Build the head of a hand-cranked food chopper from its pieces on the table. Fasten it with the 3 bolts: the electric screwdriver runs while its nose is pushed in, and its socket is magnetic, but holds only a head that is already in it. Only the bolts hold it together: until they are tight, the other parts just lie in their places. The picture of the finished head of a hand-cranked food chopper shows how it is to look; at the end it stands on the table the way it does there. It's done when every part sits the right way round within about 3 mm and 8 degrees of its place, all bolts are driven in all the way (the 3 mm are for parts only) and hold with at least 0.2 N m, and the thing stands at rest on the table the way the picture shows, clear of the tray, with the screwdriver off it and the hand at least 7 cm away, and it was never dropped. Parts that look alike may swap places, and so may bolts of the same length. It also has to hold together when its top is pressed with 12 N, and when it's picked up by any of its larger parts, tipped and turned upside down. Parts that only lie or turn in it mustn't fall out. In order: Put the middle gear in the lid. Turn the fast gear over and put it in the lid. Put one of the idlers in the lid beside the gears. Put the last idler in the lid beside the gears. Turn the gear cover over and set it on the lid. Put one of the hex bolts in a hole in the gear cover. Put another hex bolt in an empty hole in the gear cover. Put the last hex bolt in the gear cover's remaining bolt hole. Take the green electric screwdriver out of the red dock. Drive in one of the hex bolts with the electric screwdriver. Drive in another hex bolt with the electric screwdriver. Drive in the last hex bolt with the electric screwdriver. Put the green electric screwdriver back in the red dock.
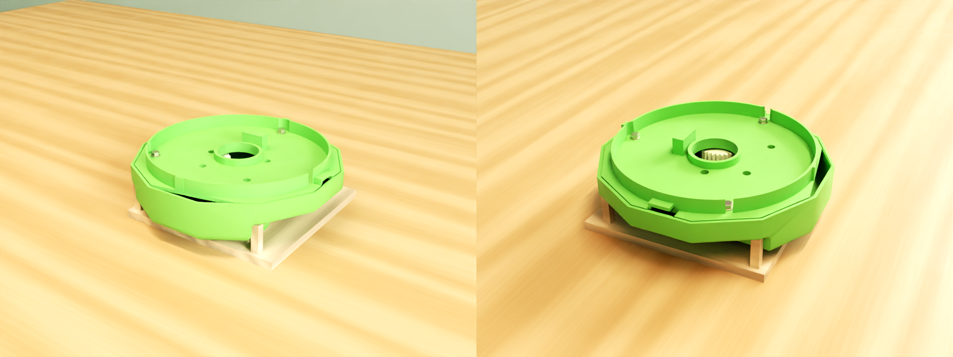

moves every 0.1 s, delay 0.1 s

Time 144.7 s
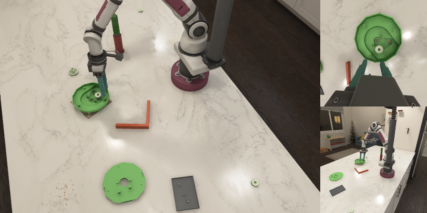C553 R445720434503598482504518598039

R508499491492514492500
R507498491492514492500
R505498491492515492500
R504498491492515493500
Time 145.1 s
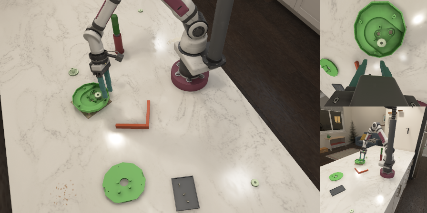C553 R448719430509595469529527592039

R503497491492514493500
R501496490492514493500
R499496490492515493500
R498496491492515493517
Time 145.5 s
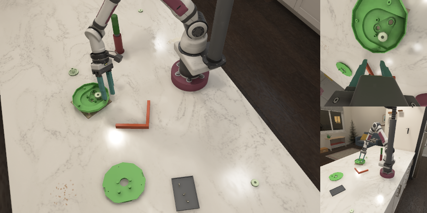C553 R449718426510589456551533579039

R496495491491515494500
R494495492491515494500
R493496493492515494500
R491495493492515495500
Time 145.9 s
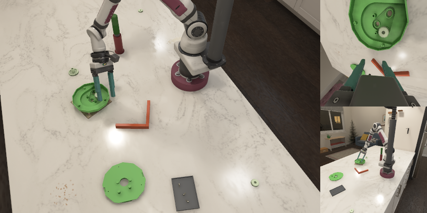C553 R447716422507582443571536560056

R490495494492515495500
R488495495491515495500
R486495497491516496500
R485495498492516496500
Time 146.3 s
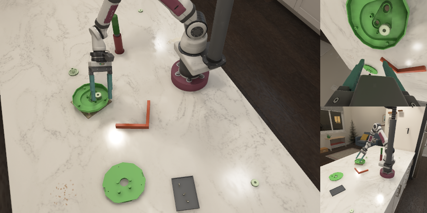C553 R443714419499574433585535538056

R485496499492516496500
R484496501492516496500
R482497503492516497500
R481497504492516497500
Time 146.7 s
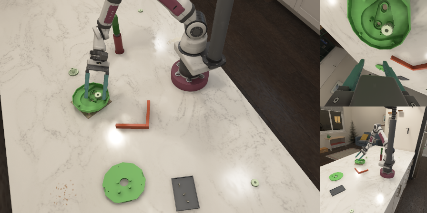C553 R436712419486566426594533512056

R481497506492516497500
R480497508492516498500
R479498510493517498500
R479499512493517498500
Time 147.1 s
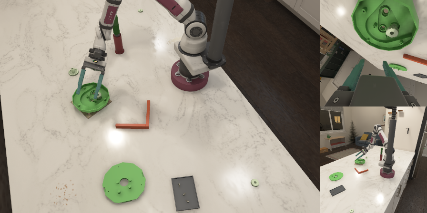C553 R427710422471557423595528485056

R480500514493517498500
R480500516493517498500
R480501518494517499500
R479501521494517499500
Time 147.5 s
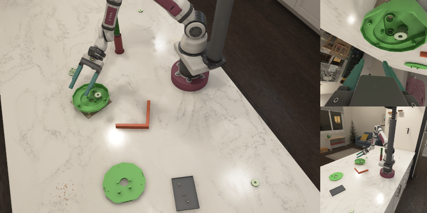C553 R418710428454551427589521459056

R480502523494517499500
R481503524494518499500
R482504526494518500500
R484505528495518500500
